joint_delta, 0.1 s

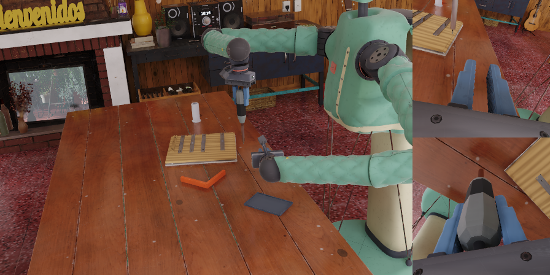R joints 93 27 -83 121 96 -96 49, 579 43 1055, 0 0 -100, 71 -71 0, 34. L joints 50 74 -72 120 -21 52 -99, 547 219 912, -17 -97 -15, -99 17 0, 15. Torso joints 631. Camera 1000 1741 1659, -14 -91 -39, -98 19 -8

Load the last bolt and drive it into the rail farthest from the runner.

R486553498515486500461466
